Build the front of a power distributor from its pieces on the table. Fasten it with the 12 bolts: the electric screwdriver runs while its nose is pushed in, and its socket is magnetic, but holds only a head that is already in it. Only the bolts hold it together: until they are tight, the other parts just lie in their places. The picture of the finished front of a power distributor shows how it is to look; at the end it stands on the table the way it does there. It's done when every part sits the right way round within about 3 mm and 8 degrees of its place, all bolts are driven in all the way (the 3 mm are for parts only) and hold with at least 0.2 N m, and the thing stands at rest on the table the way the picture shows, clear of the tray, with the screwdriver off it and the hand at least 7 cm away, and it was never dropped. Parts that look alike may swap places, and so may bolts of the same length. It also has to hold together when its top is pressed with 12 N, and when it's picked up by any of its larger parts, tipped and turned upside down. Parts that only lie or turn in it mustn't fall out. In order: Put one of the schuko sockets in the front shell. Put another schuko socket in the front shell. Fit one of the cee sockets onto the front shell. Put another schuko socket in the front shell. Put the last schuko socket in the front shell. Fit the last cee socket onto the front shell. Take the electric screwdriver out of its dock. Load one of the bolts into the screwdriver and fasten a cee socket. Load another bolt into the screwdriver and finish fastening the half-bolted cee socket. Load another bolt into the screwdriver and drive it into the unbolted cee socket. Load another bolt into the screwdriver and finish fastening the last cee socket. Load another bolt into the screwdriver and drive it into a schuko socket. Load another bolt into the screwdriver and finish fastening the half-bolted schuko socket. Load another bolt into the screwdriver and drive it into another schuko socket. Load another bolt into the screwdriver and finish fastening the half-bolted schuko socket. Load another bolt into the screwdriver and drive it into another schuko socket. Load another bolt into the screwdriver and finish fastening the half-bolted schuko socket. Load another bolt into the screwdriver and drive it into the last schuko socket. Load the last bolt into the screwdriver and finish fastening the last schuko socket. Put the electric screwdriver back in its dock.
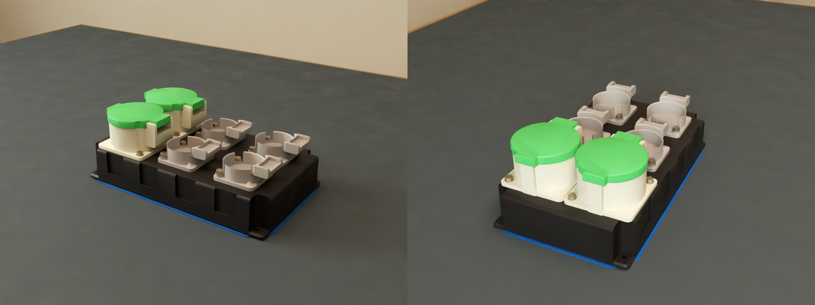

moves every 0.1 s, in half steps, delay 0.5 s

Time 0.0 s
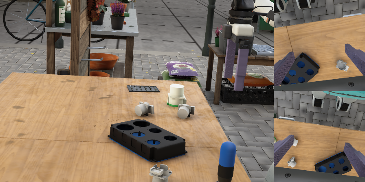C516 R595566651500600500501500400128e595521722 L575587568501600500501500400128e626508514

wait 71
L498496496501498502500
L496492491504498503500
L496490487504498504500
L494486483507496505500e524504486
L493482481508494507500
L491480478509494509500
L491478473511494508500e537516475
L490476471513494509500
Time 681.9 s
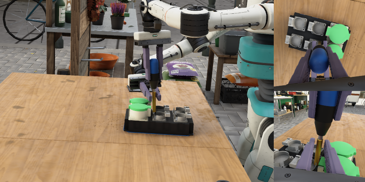C516 R525627657524518405403508477024e573587748 L522610661511599492407507464036e547547598

R496500500503536501500
R495500503503536501500
R495500503502534499500
R496500500502534499500
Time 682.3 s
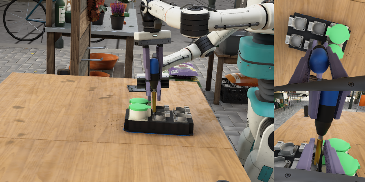C516 R524627657498520402400509504024e584595765 L522610661511599492407507464036e547547598

R495496498502536499500
R495496503500536500500
R493500508503536501500
R494504505504536500500
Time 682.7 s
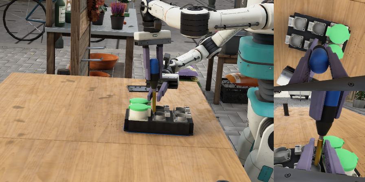C516 R523628657472522407405508530024e592597774 L522610661511599492407507464036e547547598

R492504506504536500500
R496504504504536498500
R497500504504536498500
R496500504504536500500
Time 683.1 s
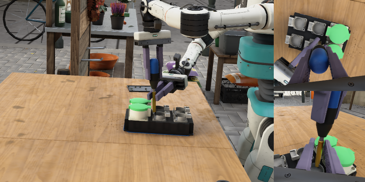C516 R522627657449523417416508554024e583585778 L522610661511599492407507464036e547547598

R496500504504536500500
R496500504504536498500
R497500504502536499500
R498500505502536499500
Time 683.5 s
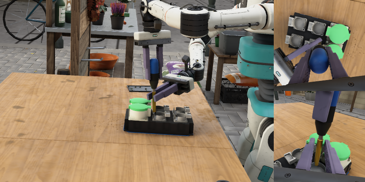C516 R521628658429525434434507575024e579585772 L522610661510599492407507464036e547547598

R500500504503530501500
R500500504503520501500
R499500503500510500500
hold
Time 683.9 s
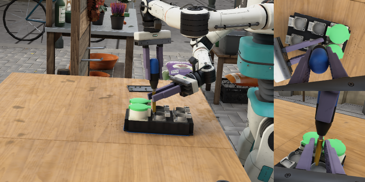C516 R520628659414527456456505590024e580592761 L522610661510599492407507464036e547547598

hold
R500500500500500500476
hold
hold
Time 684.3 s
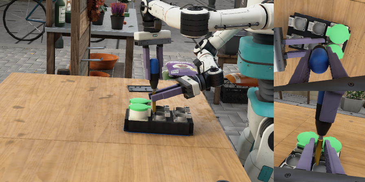C516 R520628660407528476476503597024e583597750 L522610661510599492407507464036e547547598

hold
hold
hold
hold
hold
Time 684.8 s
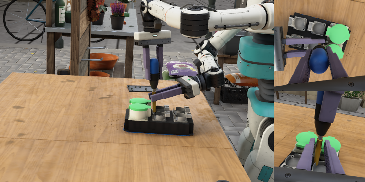C516 R520628660407528477478504597014e583598749 L522610661510599492407507464036e547547598

hold
hold
hold
hold
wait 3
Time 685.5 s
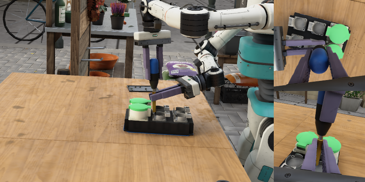C516 R520628660407528477478504597012e583597749 L522610661510599492407507464036e547547598

hold
R500500500500498500500
R500500500500490500500
R499500498500482500500e484482535 L502502499
R498500496500474500500 L501502497503500496500
R500500496500468500500
R500500496500464500500 L501502497504500498500
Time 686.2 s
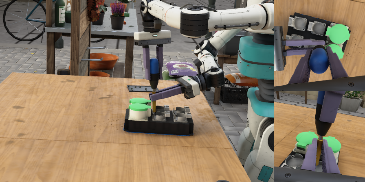C516 R520628660407528477478504597012e583597749 L522610661511599492407507464036e547547598

R502498495500464500500
R503498496501466502500 L501502497505498497500
R503498496501466502500 L503502496
R503498496500464500500 L503502496505500497500
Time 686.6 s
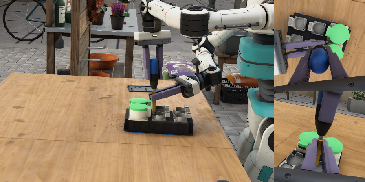C516 R520628659410528466465504594012e581594756 L522610661511599492407507464036e547547598

R503498496501464502500 L503502496505500497500
R503498496501466502500
R503498496501466502500 L503502496506500499500
R503498496501464502500
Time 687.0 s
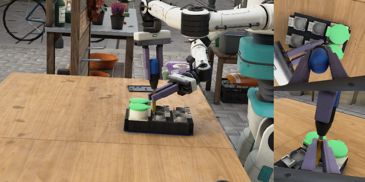C516 R521628658423528443442505581012e578587768 L522610660511599493407508464036e547548597

R503498496500466500500 L501502497
R503498496501466502500 L501502497506498499500
R504500498501466502500 L502502495
R502500499501466502500 L502500495507498501500
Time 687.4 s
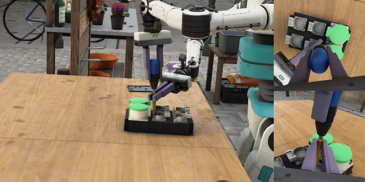C516 R522628657441527424422505562012e578581776 L522610660510599495407508464036e548548596

R502500499501468502500
R502500499501468502500 L503502496507500501500
R504500498500466500500 L503502496
R504500498500466500500 L503502496507500501500
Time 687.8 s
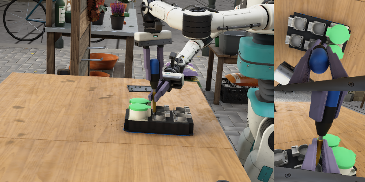C516 R523628656465528411408506538012e584587778 L522610660510599496407508464036e548548594

R504502498501466502500 L503502496
R504502498501466502500 L503502496508498503500
R504502498501468502500 L503502496
R502502499503474501500 L503502496
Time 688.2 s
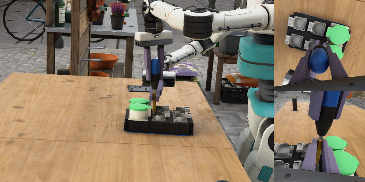C516 R524628656489527404401506513012e584591771 L523610659509600497407507464036e549548593

R502502499503482501500 L503502496507500501500
R501500497503490501500 L503502496507500501500
hold
R499500498500500500500
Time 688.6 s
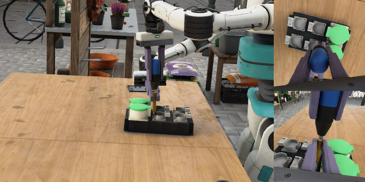C516 R525628656516526405401505485012e576588759 L523610659508600497407506464036e549548592

hold
hold
hold
hold
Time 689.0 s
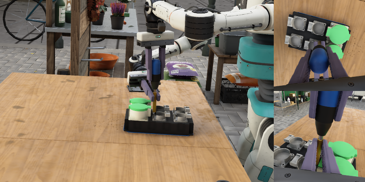C516 R526627656530527408405505471012e570583747 L523610659507600498407506464036e550548591

R499500498500500500514 L501500497
R499500498500500500512 L497500499504500496500
L495500503501500493500
L496500504498500492500
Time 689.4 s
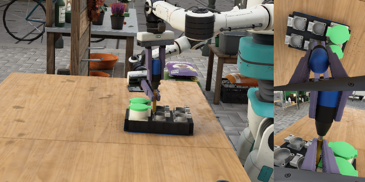C516 R526627656530527408405505470012e570583747 L523610659507600498407506464036e550548591

L496500506496500493500
L499500507495500494500
L501500506494500496500
R500502500
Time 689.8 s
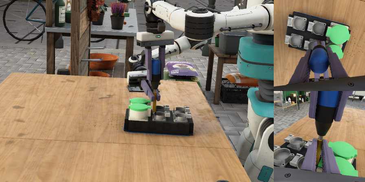C516 R526627657530526408405506471012e570582747 L523610659507600498407506464036e550548592

hold
hold
hold
hold
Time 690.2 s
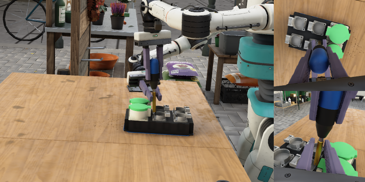C516 R526627656530527408405506470024e570582746 L522610660510599494407508464036e548548597

hold
hold
hold
hold
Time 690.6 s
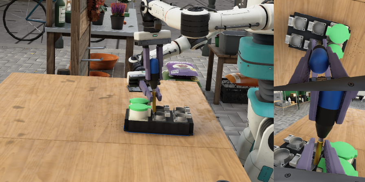C516 R526628656530527408405505470024e570582746 L522610661510599493407507464036e547548598

hold
hold
hold
hold
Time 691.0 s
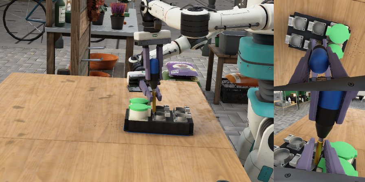C516 R526628656530527408405505470024e570582746 L522610661510599492407507464036e547548598

hold
hold
hold
hold
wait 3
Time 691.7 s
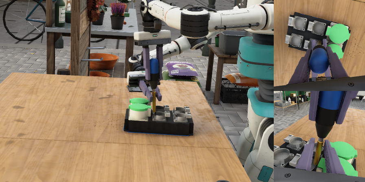C516 R526628656530527408405505471024e570582746 L522610661510599492407507464036e547548598

hold
hold
hold
hold
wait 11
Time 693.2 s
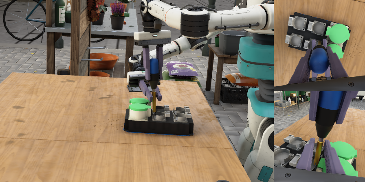C516 R526628656530527408405505471024e570582746 L522610661510599492407507464036e547548598

hold
hold
hold
hold
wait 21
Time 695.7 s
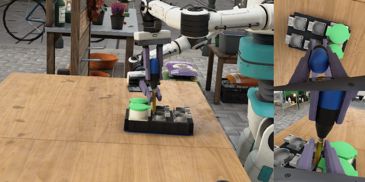C516 R526628656530527408405505471024e570582746 L522610661510599492407507464036e547548598

hold
hold
hold
hold
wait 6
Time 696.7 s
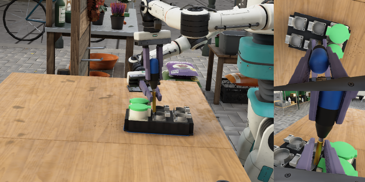C516 R526628656530527408405505471024e570582746 L522610661510599492407507464036e547548598

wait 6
R499500503495504498500
R497498504485514492500
R496500504485524492500 L500500500500500496500
R495500503493530495500
R494500501499534498500 L500500500498500496500
R496500500502536499500
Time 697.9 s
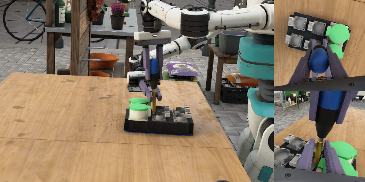C516 R526627656530526408405505471024e570582746 L522610661510599492407507464036e547548598

R496500500503536496500 L500500500500500496500
R494500501503534496500
R494500501502536499500 L500500500
R494500501502536499500 L500500500500500496500
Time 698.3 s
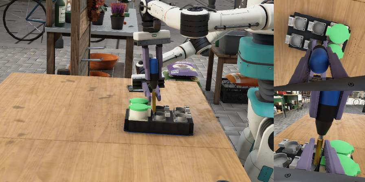C516 R524628657513518402401508489024e577590756 L522610661511599492407508464036e547548598

R494500501502536499500
R492498502504536498500 L500500500499500494500
R494498501504536498500 L497500499
R493496499502534499500
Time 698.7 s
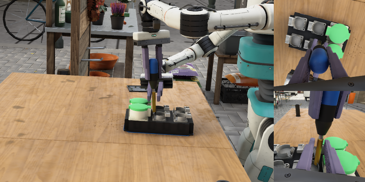C516 R523628657487521403402510515024e586595769 L522610661512599492407508464036e547548599

R493498504501534497500
R492500506501536497500 L498500501497500495500
R492504506504538498500
R494504505506536499500
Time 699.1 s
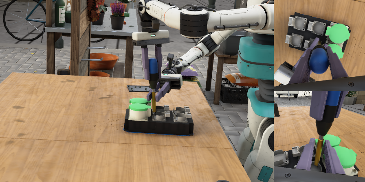C516 R522628657461523411410510542024e590594776 L521610661513599492407509464036e547548599

R496502504506536499500
R496502504504536498500
R497502504504536498500
R496500504504536500500
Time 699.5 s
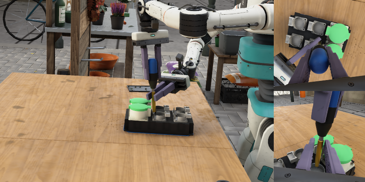C516 R521627657440525424424511564024e580584777 L521610661513599491407509464036e546548600

R496500504504536500500
R496500504504536498500
R498500505504532498500e508522440
R500500504504526498500
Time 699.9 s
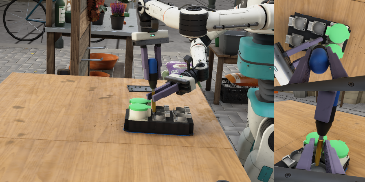C516 R520628658422528444444509582024e579587769 L521610661513599491407509464036e546548600

R499500503502518499500
hold
hold
hold
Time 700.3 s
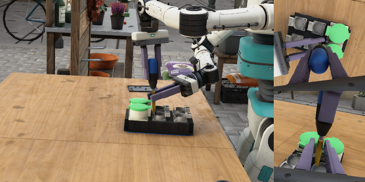C516 R520628659411530467467507594024e581594757 L521610661513599491407509464036e546548600

R500500500500500500476
hold
hold
hold
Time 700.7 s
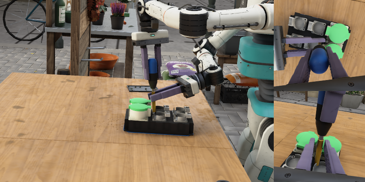C516 R520628660408531477478506597024e582596749 L521610661513599491407509464036e546548600

hold
hold
hold
hold
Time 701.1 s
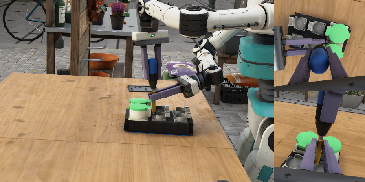C516 R519628660408531477478506597012e582596749 L521610661513599491407509464036e546548600

hold
hold
hold
hold
hold
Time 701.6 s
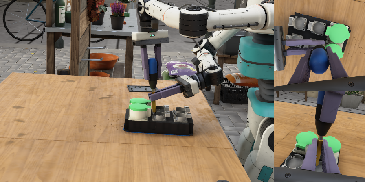C516 R519628660408531477478505597012e582596749 L521610661513599491407509464036e546548600

hold
hold
hold
hold
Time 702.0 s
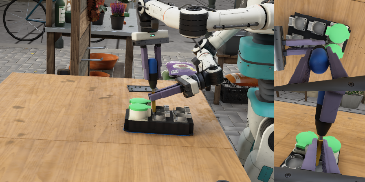C516 R519628660408531477478505597012e582596749 L521610661513599491407509464036e546548600

R499500498500496500500
R499500498500490500500 L499500498500500496500
R498502496498484501500
R500500496498476501500 L499500498502500495500
R499500494498472501500 L498500496
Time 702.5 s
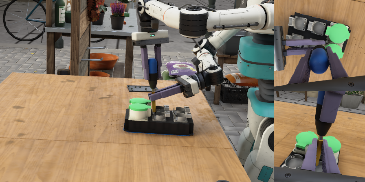C516 R519628660408531477478505597012e582596749 L521610661513599491407509464036e546548600

R500500496500470500500 L498500496502500495500
R502500495500470500500 L501500497502500495500
R502500495498472501500 L501500497502500495500
R502500495498472501500
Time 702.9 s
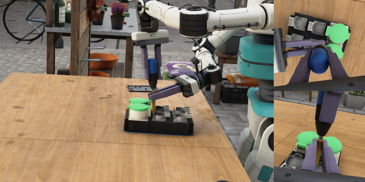C516 R520628660409530471471506596012e581595753 L521610661513599491407509464036e546548600

R502500495500470500500 L500500496504500494500
R502500495500470500500
R503500496500470500500 L500500496504498496500
R503500496498470501500
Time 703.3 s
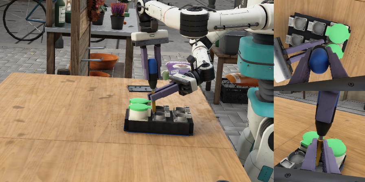C516 R520628659418530451451507587012e579589764 L521610661514599492407510465036e547548599

R503500496498472501500 L500500496504500496500
R503500496500474500500
R503500496502478499500 L500500496504500496500
R502500499501484502500 L500500496504498496500
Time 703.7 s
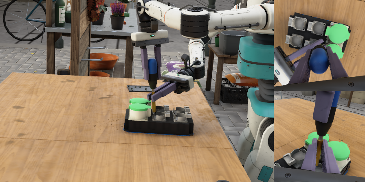C516 R520628658431529433432508573012e577583772 L521610660514599494407511465036e547548598

R502500499501492502500
hold
hold
hold
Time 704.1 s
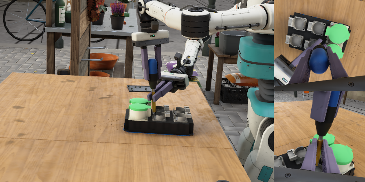C516 R521628657448528419418509556012e579581777 L521610660513599495407510465036e547548597

hold
hold
hold
hold
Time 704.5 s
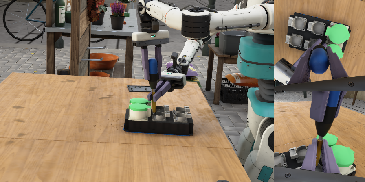C516 R522628657454528416414509550012e580582778 L521610660513599495407510465036e548548597

hold
hold
hold
hold
